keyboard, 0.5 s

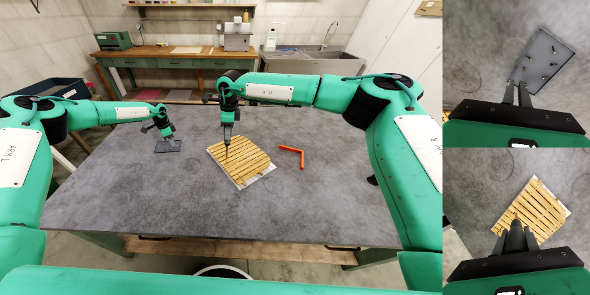R 28 394 496, 0 100 0, 12 0 99, 34. L -269 552 609, 14 99 0, -42 6 90, 10. Base. Camera 602, 0 69 72, 100 0 0

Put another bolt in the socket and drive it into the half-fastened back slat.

R> x10 L> a12 f17 w11 q16 j5
